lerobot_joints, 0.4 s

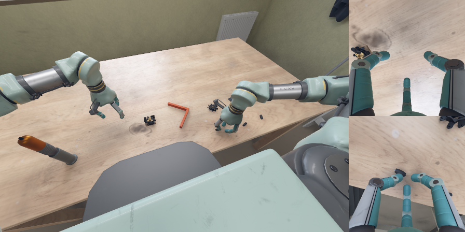R joints 87 79 -113 134 -133 86 -48, 305 -363 787, 0 0 -100, -15 -99 0, 22, tips 0 -19 147, 16 10 147, -16 9 146. L joints 89 29 -95 92 -122 101 131, 528 133 858, -1 0 -100, -16 99 0, 83, tips 0 50 147, 43 -25 146, -43 -25 146. Torso joints 310. Base. Camera 93 -25 1334, 54 -19 -82, -33 -94 0
{"right_j1.pos": 87.5, "right_j2.pos": 78.7, "right_j3.pos": -112.5, "right_j4.pos": 133.6, "right_j5.pos": -133.2, "right_j6.pos": 85.9, "right_j7.pos": -48.3, "right_grip.pos": 15, "right_thumb_x.pos": 0.0, "right_thumb_y.pos": -18.8, "right_thumb_z.pos": 146.9, "right_index_x.pos": 16.5, "right_index_y.pos": 9.7, "right_index_z.pos": 146.5, "right_middle_x.pos": -16.2, "right_middle_y.pos": 9.1, "right_middle_z.pos": 146.5, "left_j1.pos": 89.0, "left_j2.pos": 29.0, "left_j3.pos": -95.4, "left_j4.pos": 92.1, "left_j5.pos": -122.4, "left_j6.pos": 101.4, "left_j7.pos": 131.1, "left_grip.pos": 59, "left_thumb_x.pos": 0.0, "left_thumb_y.pos": 49.7, "left_thumb_z.pos": 146.9, "left_index_x.pos": 43.1, "left_index_y.pos": -25.0, "left_index_z.pos": 146.4, "left_middle_x.pos": -42.7, "left_middle_y.pos": -24.6, "left_middle_z.pos": 146.3, "t1.pos": 309.6, "forward.pos": 0.0, "left.pos": 0.0, "turn_left.pos": 0.0}

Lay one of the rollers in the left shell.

{"right_j1.pos": 87.4, "right_j2.pos": 77.9, "right_j3.pos": -112.2, "right_j4.pos": 131.9, "right_j5.pos": -132.4, "right_j6.pos": 85.6, "right_j7.pos": -49.0, "right_grip.pos": 16, "right_thumb_x.pos": 0.0, "right_thumb_y.pos": -18.8, "right_thumb_z.pos": 146.9, "right_index_x.pos": 16.7, "right_index_y.pos": 10.0, "right_index_z.pos": 146.7, "right_middle_x.pos": -16.4, "right_middle_y.pos": 9.4, "right_middle_z.pos": 146.6, "left_j1.pos": 89.0, "left_j2.pos": 28.9, "left_j3.pos": -95.4, "left_j4.pos": 92.1, "left_j5.pos": -122.4, "left_j6.pos": 101.4, "left_j7.pos": 131.1, "left_grip.pos": 59, "left_thumb_x.pos": 0.0, "left_thumb_y.pos": 49.7, "left_thumb_z.pos": 146.9, "left_index_x.pos": 42.7, "left_index_y.pos": -24.6, "left_index_z.pos": 146.3, "left_middle_x.pos": -43.0, "left_middle_y.pos": -24.7, "left_middle_z.pos": 146.4, "t1.pos": 309.6, "forward.pos": 0.0, "left.pos": -0.2, "turn_left.pos": 0.0}
